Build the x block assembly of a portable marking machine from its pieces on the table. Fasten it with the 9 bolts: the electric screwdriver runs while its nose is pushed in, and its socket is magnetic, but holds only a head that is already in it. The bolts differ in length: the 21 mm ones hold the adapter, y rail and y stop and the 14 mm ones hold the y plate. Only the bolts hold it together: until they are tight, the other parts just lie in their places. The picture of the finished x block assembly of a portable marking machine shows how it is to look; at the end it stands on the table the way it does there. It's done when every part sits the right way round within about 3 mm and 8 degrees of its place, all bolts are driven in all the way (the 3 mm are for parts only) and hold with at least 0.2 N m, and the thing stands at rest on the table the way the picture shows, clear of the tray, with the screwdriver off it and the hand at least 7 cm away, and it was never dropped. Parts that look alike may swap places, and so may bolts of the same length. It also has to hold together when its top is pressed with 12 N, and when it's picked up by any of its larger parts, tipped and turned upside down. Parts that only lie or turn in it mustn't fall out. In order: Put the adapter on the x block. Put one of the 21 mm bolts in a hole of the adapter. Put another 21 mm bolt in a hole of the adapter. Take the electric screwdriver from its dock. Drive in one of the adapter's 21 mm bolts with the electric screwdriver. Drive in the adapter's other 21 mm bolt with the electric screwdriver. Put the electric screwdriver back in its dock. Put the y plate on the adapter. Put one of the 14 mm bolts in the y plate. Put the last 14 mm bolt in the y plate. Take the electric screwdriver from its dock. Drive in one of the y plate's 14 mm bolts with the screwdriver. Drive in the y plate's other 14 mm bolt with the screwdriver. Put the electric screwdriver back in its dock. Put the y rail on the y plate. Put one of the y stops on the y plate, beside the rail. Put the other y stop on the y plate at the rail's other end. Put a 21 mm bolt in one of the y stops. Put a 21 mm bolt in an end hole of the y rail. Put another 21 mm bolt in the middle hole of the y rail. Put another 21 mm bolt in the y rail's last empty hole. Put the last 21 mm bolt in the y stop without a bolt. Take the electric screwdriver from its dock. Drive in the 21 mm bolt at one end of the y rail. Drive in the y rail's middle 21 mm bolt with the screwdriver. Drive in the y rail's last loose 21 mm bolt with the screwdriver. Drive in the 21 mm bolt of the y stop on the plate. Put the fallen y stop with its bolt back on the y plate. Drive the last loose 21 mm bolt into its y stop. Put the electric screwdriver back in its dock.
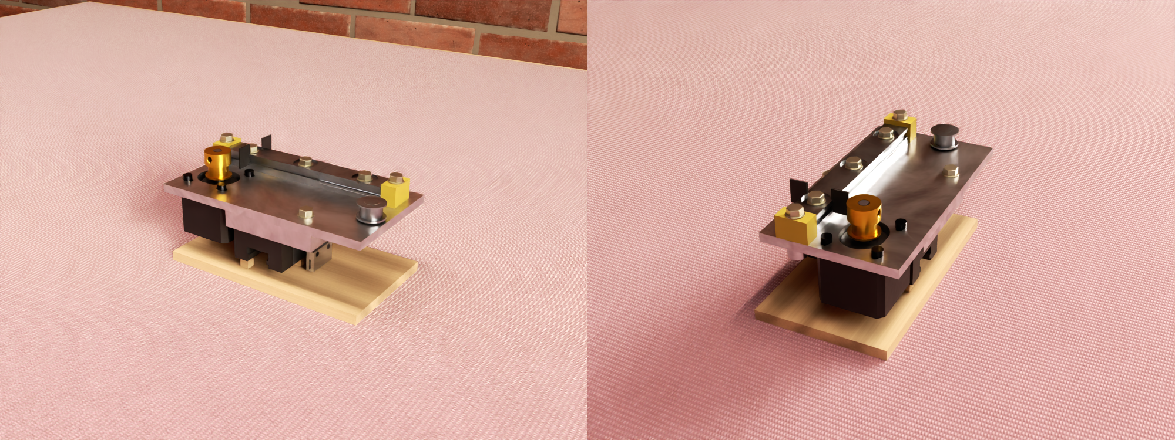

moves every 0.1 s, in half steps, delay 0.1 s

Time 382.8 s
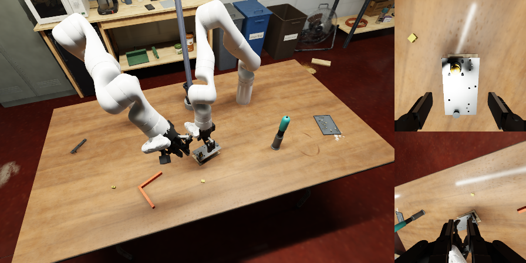C550 R479658356540591506408540500021e400574413 L497710400499600499444500583081e509586465

hold
hold
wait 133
L505500503500502500500
L510498510500504500460
L520494521500510500460
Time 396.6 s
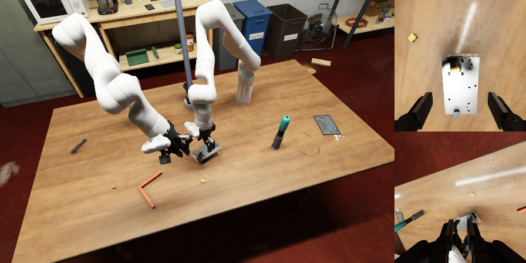C550 R479658356540591506408540500021e400574413 L497710401500600500445500584081e509586465

L532492533500516500460
L549490546500522500460
L559488558500526500464
L567486565500530500500
L569486565500532500500
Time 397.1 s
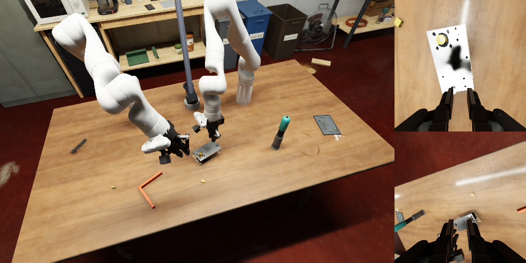C550 R479658356540591506408540500021e400574413 L508708413499600500461500592023e517578471

L574486562500534500500
L576488563500534498500
L580490561500534498500
L583490556500536500500
L586492551500536500500
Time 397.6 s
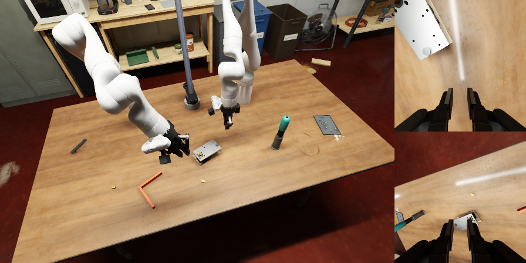C550 R479658356540591506408540500021e400574413 L528705429499600499492501600023e534567481

L590498549502536498500
L591500545502536498500e561484526
L591498541500536498500e567486524
L584498536500534498500e566488527
L579498533500532498500
